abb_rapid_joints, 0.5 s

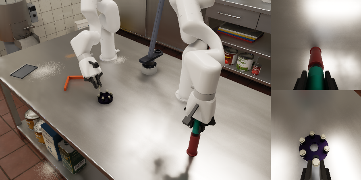R joints -11 7 42 147 98 29 -142, 391 -50 70, 11 70 -70, 99 -16 0, 13. L joints 75 17 -115 134 19 55 -52, 389 576 170, 0 -1 -100, 1 -100 1, 32. Camera 1080 887 861, -59 -55 -59, -68 73 0
T_ROB_R: MoveAbsJ [-10.9,7.1,42.0,147.4,97.7,29.1,-141.5], vmax, fine, tool0;
T_ROB_R: g_MoveTo 13.5;
T_ROB_L: MoveAbsJ [75.1,17.1,-114.8,134.0,19.3,55.2,-51.7], vmax, fine, tool0;
T_ROB_L: g_MoveTo 32.4;

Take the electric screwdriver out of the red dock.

T_ROB_R: MoveAbsJ [-9.6,9.7,42.4,145.6,99.9,27.1,-143.6], vmax, fine, tool0;
T_ROB_R: g_MoveTo 0.0;
T_ROB_L: MoveAbsJ [75.0,17.2,-114.8,134.3,19.3,54.5,-51.7], vmax, fine, tool0;
T_ROB_L: g_MoveTo 0.0;
